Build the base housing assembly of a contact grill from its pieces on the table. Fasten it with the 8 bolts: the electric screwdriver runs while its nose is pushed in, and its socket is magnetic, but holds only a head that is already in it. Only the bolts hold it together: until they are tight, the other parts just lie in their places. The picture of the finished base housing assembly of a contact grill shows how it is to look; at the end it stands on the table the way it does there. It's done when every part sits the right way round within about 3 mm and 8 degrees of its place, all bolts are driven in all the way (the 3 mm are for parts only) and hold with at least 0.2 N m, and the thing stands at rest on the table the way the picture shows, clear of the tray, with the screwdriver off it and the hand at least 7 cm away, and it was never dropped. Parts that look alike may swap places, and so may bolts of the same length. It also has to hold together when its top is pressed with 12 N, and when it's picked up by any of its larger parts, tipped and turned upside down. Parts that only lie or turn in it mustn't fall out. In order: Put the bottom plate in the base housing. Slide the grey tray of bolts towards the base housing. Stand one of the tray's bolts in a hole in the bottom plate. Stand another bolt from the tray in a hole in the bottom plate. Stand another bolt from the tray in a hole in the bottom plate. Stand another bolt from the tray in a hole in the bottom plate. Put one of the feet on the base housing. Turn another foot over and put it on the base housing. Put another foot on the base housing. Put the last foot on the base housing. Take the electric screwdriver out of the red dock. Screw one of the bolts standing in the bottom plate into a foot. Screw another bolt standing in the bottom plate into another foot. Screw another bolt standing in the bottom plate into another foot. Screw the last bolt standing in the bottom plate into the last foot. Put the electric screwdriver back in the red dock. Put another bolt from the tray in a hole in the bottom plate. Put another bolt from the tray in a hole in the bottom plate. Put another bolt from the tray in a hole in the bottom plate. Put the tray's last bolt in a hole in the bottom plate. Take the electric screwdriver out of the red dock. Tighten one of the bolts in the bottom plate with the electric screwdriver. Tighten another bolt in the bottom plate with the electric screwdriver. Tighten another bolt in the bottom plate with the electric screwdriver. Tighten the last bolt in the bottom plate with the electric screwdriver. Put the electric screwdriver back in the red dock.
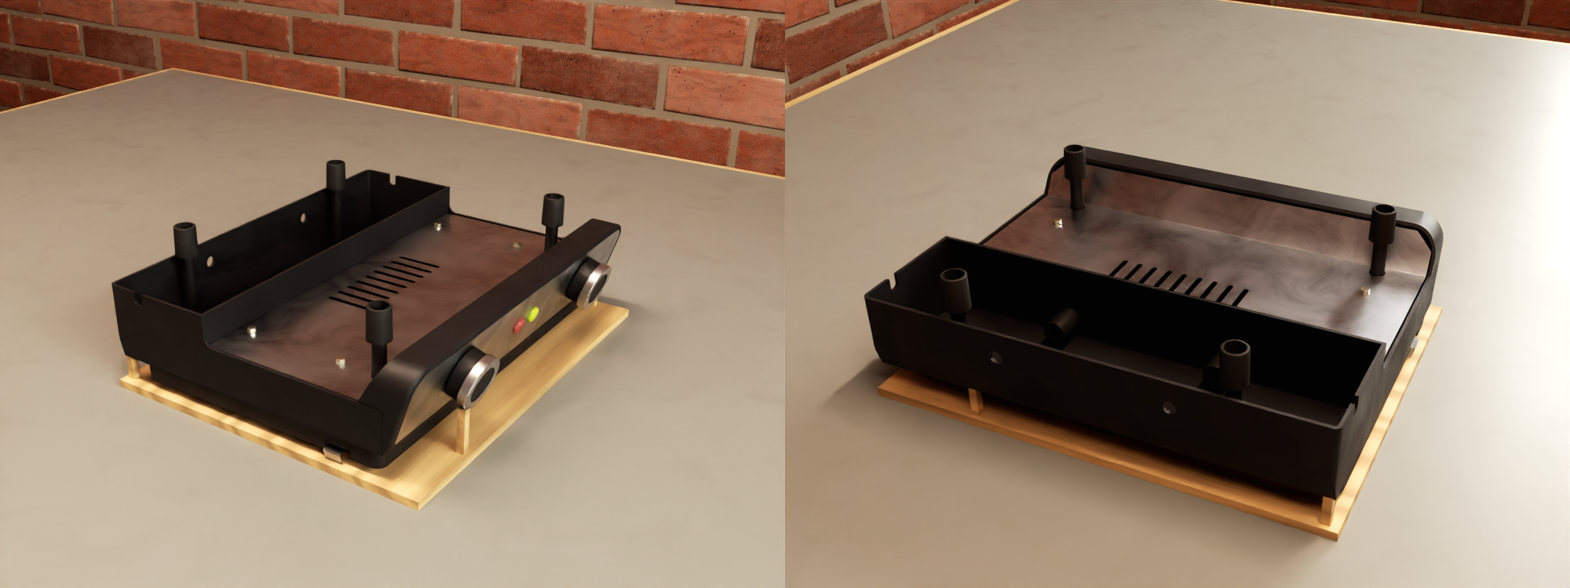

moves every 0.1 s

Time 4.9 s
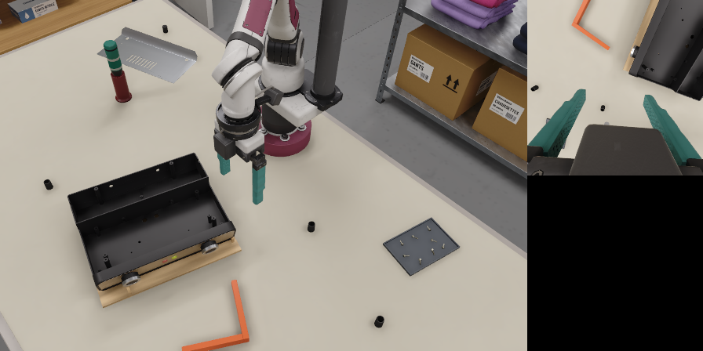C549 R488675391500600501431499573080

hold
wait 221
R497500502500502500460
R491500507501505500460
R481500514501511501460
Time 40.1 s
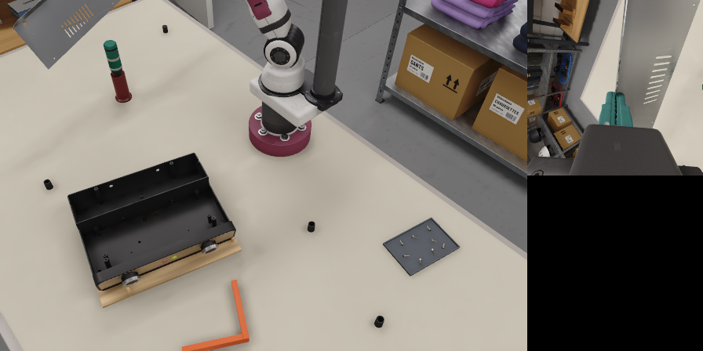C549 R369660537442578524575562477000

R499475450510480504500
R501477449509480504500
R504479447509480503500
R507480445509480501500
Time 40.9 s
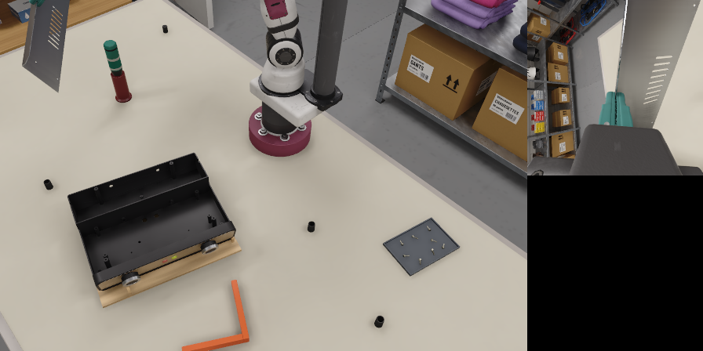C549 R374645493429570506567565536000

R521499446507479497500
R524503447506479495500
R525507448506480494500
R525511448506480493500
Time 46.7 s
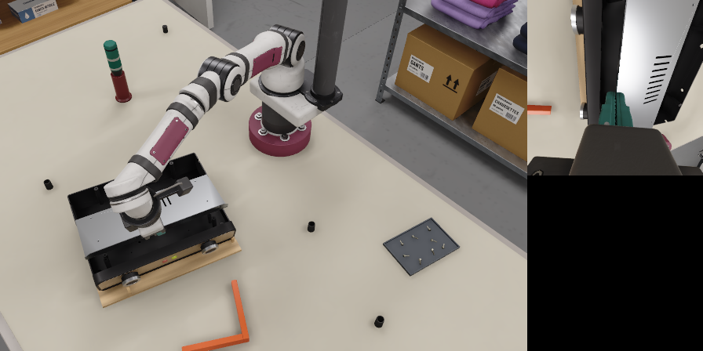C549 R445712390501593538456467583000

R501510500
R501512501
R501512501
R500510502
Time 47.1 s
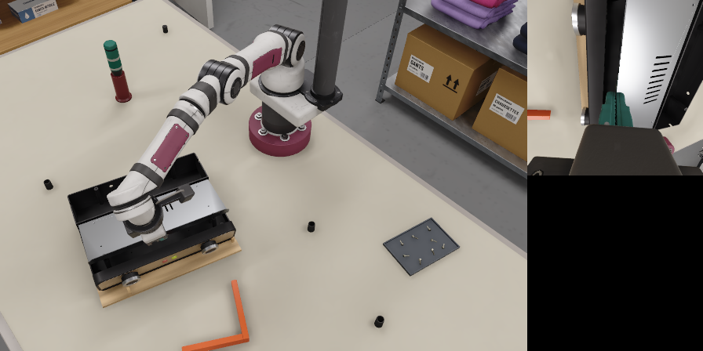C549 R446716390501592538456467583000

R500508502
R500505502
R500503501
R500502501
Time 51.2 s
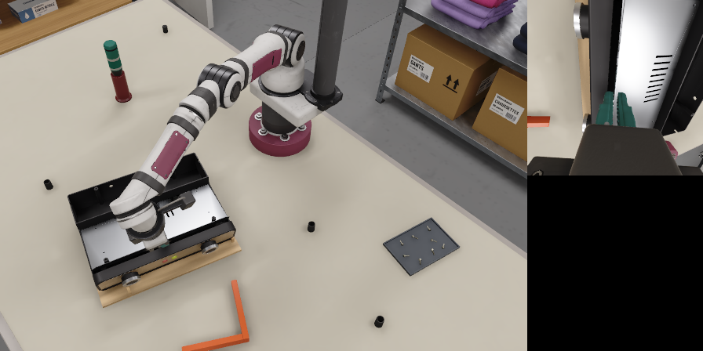C549 R446721390501593538455467583005

R501498499
R501499499
R501500499
R501500499
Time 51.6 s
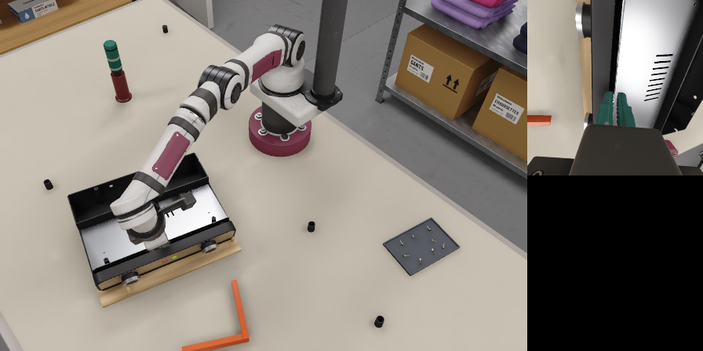C549 R446721390502592538455466583005

R501500498
hold
R501500499
R501500499
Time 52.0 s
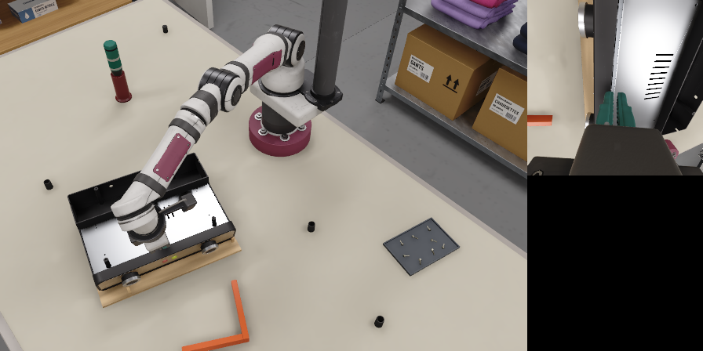C549 R447721389501592538456466583005

R501499498
hold
hold
hold
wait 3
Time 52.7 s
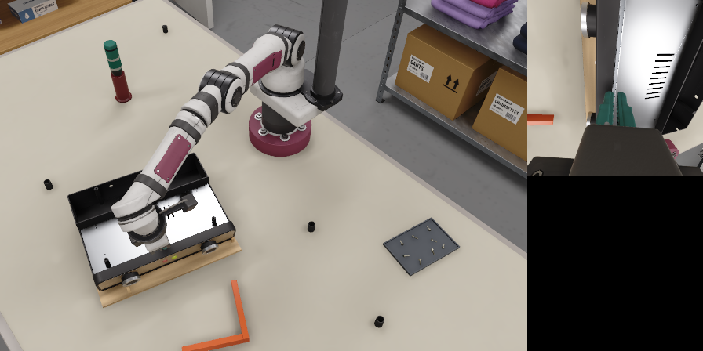C549 R447721389501592538455466583005

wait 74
R500496500500499500500
R502488498499496500500
R509483498498492500500
R521485499497488500500
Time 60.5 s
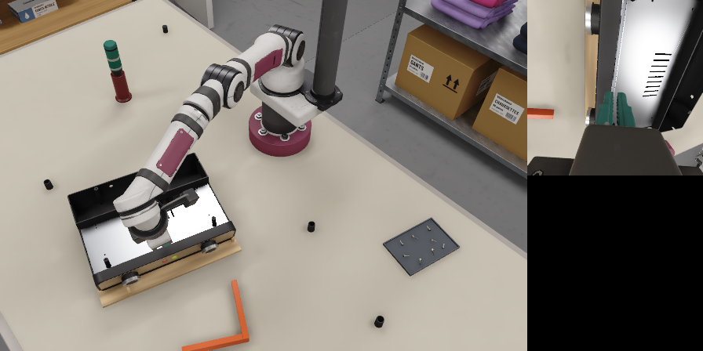C549 R448717388499593537451467581005

R535491502497486500500
R546499505497485499500
R552504507497485499505
R554505506497485499500
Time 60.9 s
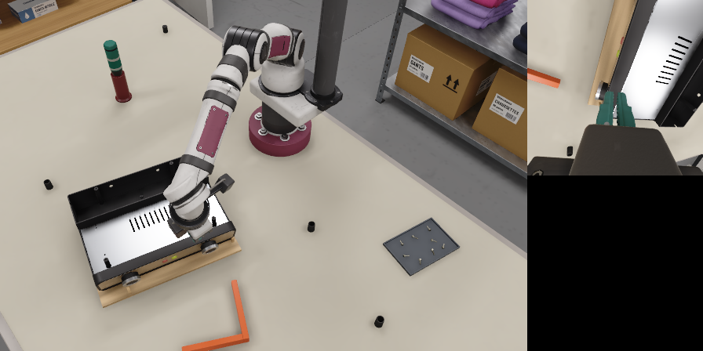C549 R466715390492595532435471570006

R554505505497485498500
R555506505497484498500
R555507504497484498500
R556508504497485497500
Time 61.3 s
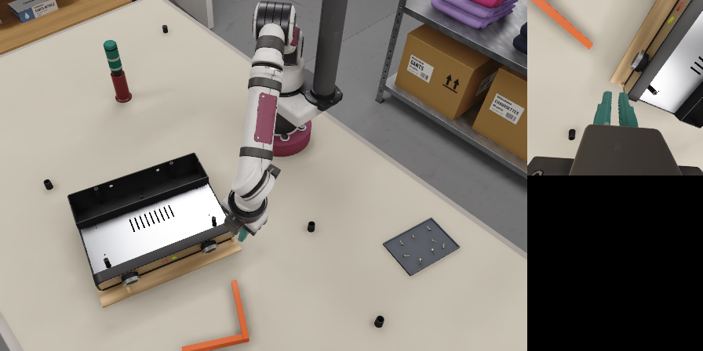C549 R488718392487596525420475555009

R556508504497485497500
R557507504497485497500
R556507504498484497500
R555508505498484496500
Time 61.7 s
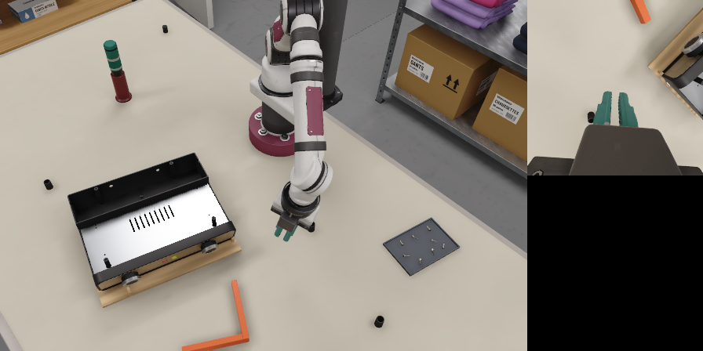C549 R512721394485597518410479537009

R555508506498484496500
R556507506498485496500
R556507506498485496500
R557508506498485496500
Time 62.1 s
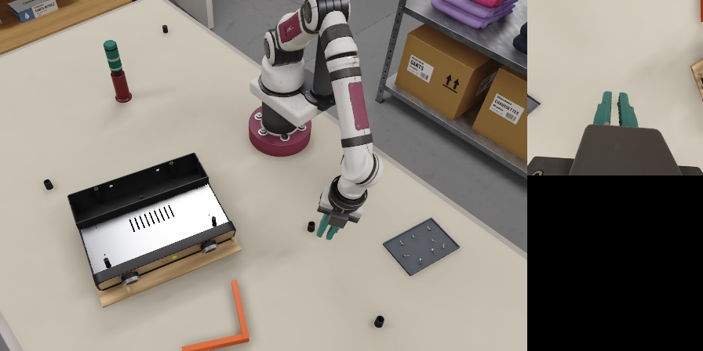C549 R534724397485598511403483517009

R556508506498484496500
R556508505498484496500
R556507504498484495500
R557508504499485495500
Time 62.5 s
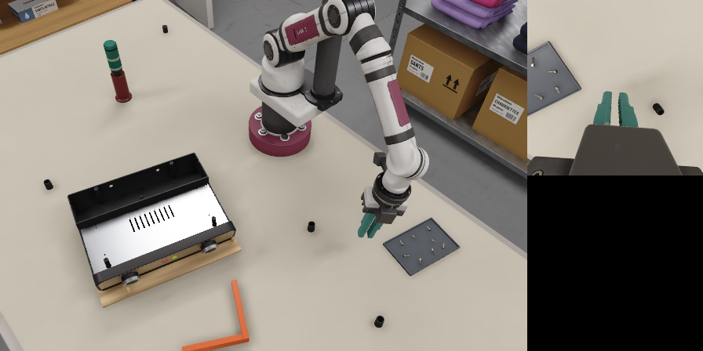C549 R557727400487599505401488495009

R557507504499485495500
R557506505499484496500
R557506506499484495500
R559507505499484495500
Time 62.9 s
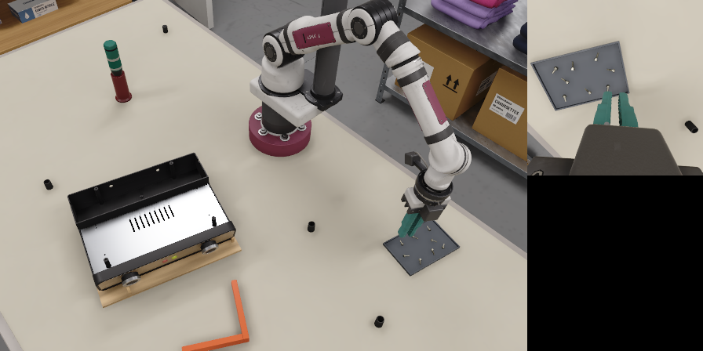C549 R580729403491600502404492474009

R558507505500484495500
R556507505500484495500
R550508505500486495500
R540509504500489496500
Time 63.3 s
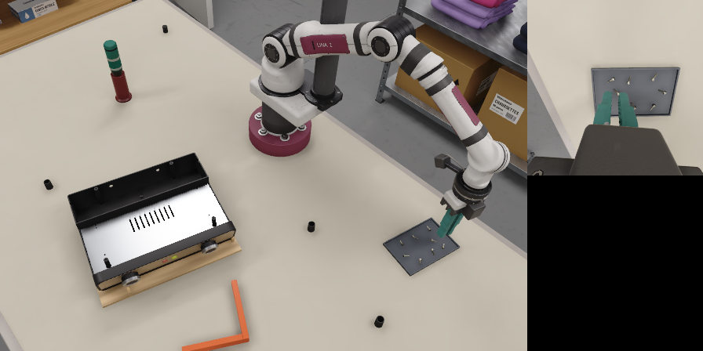C549 R602732406496600501411497454009

R528511502500492497500
R516513500
R506513499
hold
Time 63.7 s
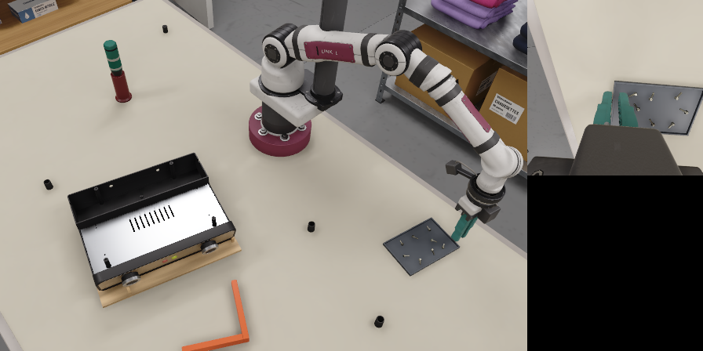C549 R610737406498600501415499448009

hold
hold
hold
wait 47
R501502500
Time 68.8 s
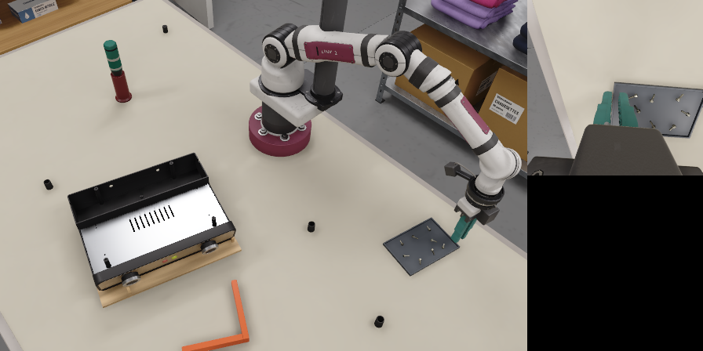C549 R610737406499600501415499448009

R501507500
R501512500
R501514500
R501512500
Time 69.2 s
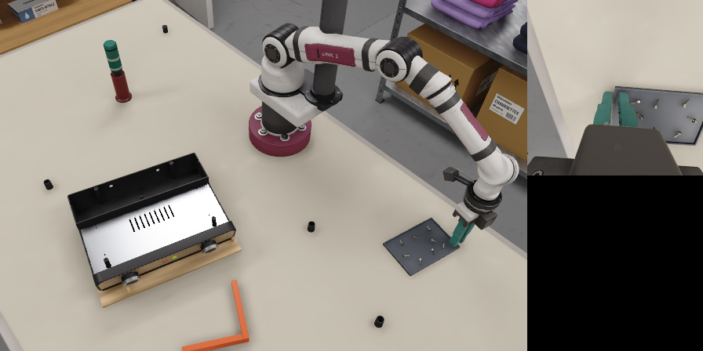C549 R610742406498600501415499448009

R501507500
R500503500
hold
R500501500500500500491
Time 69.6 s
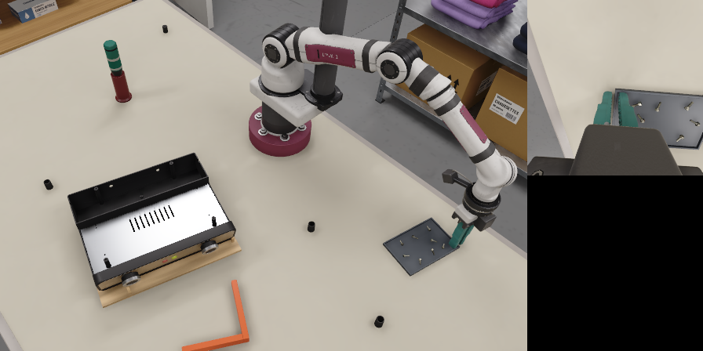C549 R610743406499600500415499448009

hold
hold
R500501501
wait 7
R499500500500501500500
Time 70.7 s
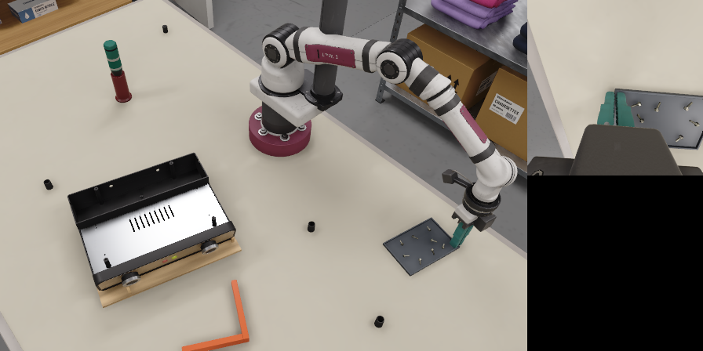C549 R610743406498600500415499448003

R496499497500504500500
R492498492500508500500
R486498487500513500500
R482498483500516501500
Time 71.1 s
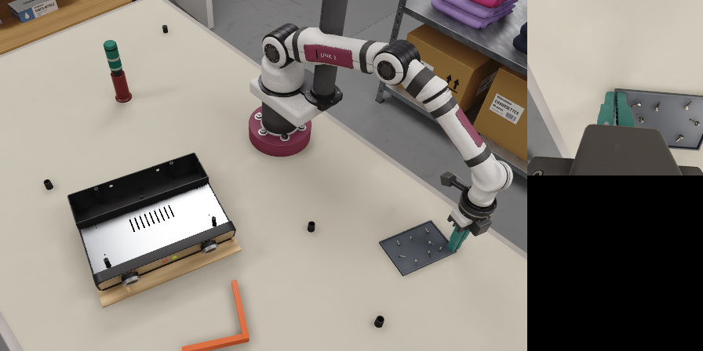C549 R607743402500600501409501458003

R479498482500518501500
R478499481500519501500
R478499481500519501500
R478500482500518501500
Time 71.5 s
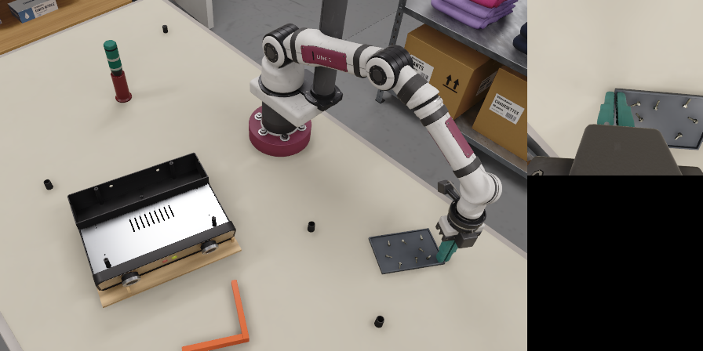C549 R599743394500600501402500483003

R477500482499517501500
R477500482499517500500
R476500482499517501500
R476500483499516501500
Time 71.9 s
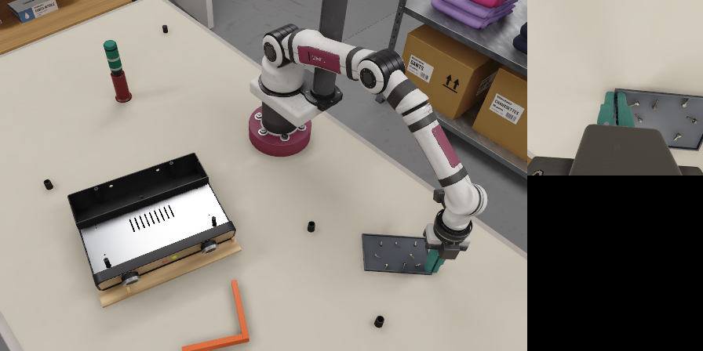C549 R591743387501600501400501507003

R474500485500516502500
R474500486500516501500
R473500485500516501500
R474500485500515501500
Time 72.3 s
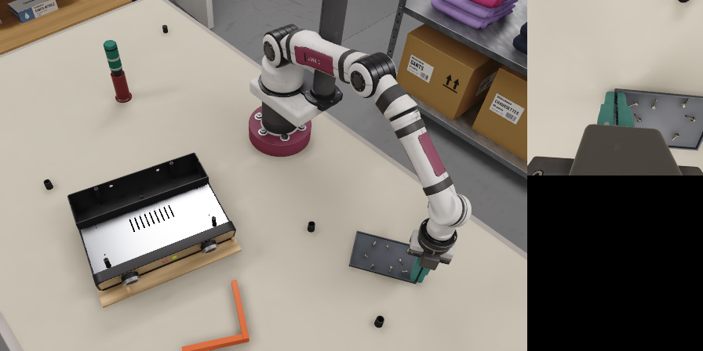C549 R581743381500600501405500530003

R474499486500515501500
R475499487499515501500
R474499487499515502500
R474499488499515502500
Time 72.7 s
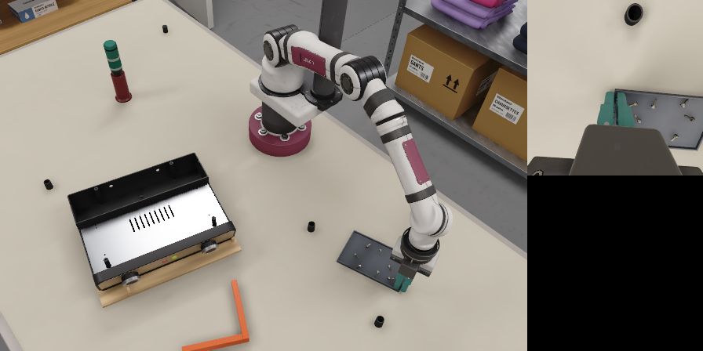C549 R571743376500600501414500551003

R474499490500514501500
R474499490500514501500
R473499490500514501500
R472499490500514501500
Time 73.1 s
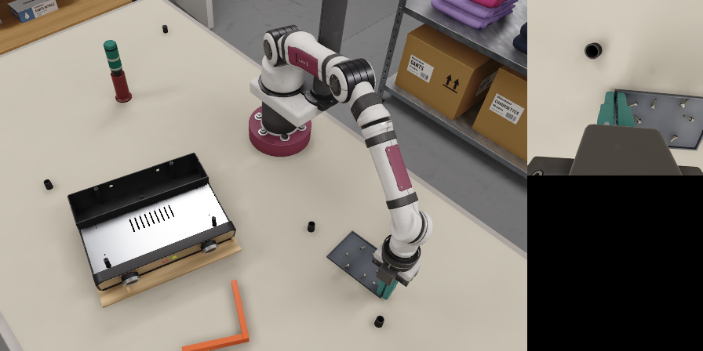C549 R561743372500600501427499568003

R472499491500514501500
R472499491500514501500
R472499492499514501500
R472499492499514501500
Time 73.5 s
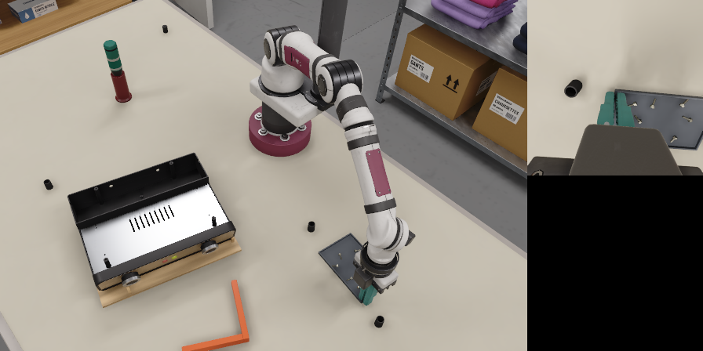C549 R550743369502600501444500583003

R471498493500514502500
R471498494500514502500
R472498494500514501500
R474498494500513501500
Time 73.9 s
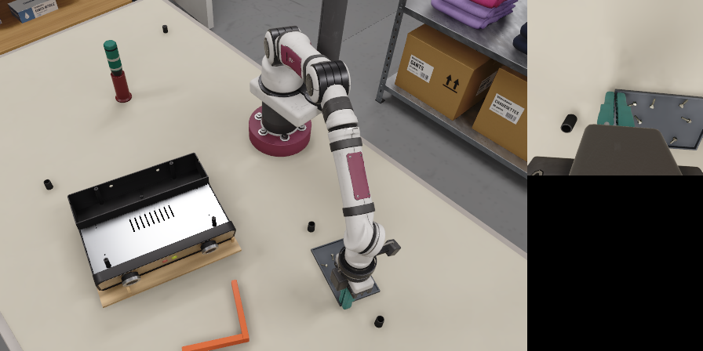C549 R539743366501600502463499593003

R478499494500511501500
R483499495499509501500
R486499497499506501500
R490499498499503501500
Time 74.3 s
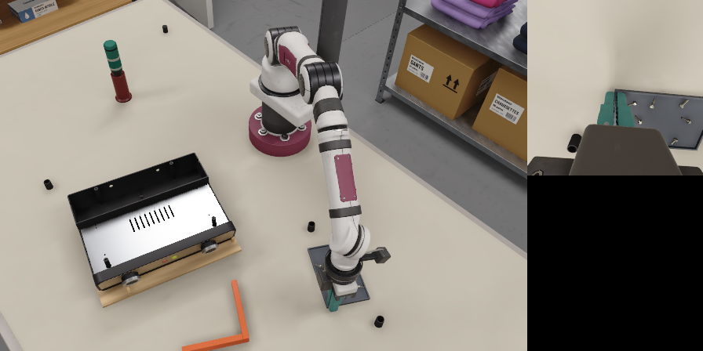C549 R533743365501600501475499597003

R495499499500500500500
hold
hold
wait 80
R499499499500499500514
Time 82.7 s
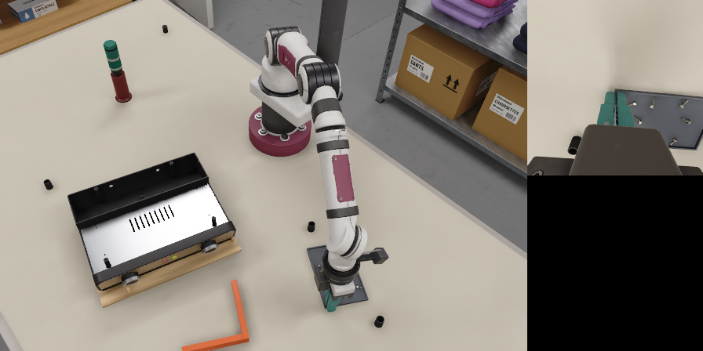C549 R533743365501600501476499597003

R499499499500499500506
hold
hold
hold
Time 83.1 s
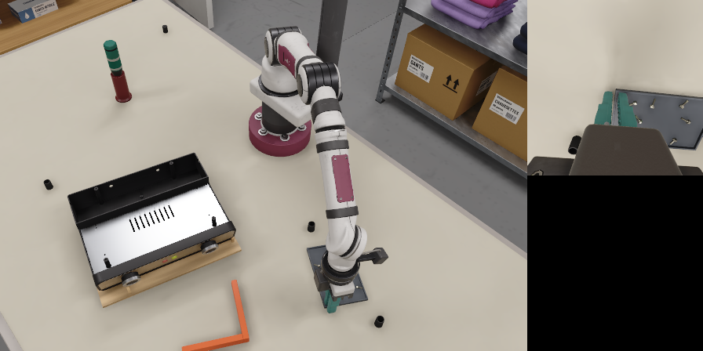C549 R532743365501600502475499597008

hold
hold
R500498500500495499500
R500495501500489497500
R501491502502482495500
